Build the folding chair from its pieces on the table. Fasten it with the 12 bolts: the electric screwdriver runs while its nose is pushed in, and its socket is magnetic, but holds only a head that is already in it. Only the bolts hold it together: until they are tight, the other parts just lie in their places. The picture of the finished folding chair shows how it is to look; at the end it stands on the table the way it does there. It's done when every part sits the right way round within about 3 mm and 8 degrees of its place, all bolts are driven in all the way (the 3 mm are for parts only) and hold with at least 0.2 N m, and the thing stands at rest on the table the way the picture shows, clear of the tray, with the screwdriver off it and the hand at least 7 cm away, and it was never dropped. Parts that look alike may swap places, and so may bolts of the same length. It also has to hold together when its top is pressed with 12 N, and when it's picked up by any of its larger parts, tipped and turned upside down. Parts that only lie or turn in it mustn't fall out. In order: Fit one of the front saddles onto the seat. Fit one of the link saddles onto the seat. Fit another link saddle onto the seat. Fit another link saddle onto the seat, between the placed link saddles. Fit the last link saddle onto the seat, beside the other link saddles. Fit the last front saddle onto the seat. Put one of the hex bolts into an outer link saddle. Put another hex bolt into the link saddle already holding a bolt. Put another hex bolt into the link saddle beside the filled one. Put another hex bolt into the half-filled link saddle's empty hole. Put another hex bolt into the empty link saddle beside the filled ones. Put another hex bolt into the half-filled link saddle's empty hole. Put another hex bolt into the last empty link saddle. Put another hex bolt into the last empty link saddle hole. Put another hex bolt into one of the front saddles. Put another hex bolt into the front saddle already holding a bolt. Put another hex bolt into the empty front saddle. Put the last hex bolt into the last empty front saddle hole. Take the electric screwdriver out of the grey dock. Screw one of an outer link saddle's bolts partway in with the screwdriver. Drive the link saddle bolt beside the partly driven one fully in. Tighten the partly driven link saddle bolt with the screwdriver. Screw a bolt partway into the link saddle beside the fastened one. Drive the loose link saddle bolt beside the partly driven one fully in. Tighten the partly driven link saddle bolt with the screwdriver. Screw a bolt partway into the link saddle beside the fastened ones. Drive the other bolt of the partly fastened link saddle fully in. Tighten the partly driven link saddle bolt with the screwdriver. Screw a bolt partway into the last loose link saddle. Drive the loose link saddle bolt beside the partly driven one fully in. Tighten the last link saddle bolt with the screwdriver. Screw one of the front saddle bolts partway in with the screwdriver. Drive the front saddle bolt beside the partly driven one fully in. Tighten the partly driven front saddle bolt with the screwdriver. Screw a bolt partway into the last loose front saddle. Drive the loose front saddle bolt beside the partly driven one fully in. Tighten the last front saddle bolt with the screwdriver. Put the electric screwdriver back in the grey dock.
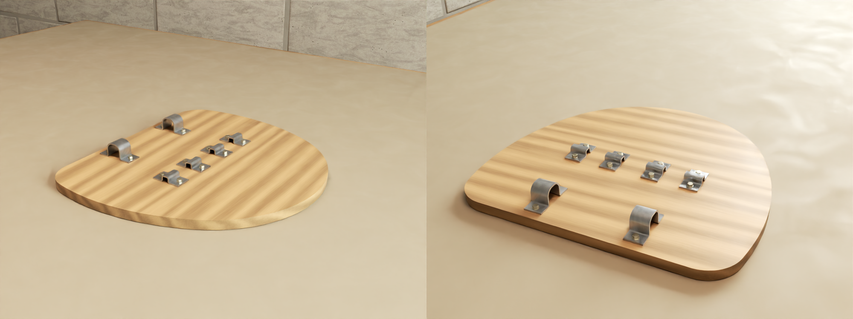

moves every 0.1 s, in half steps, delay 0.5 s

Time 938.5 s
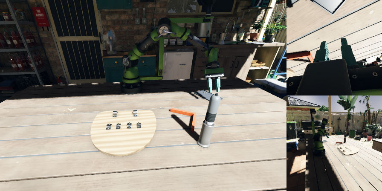C527 R606587424506591460599490492030e529504442

R509528505502494501500
R503518500e502518489
R501508498
hold
hold
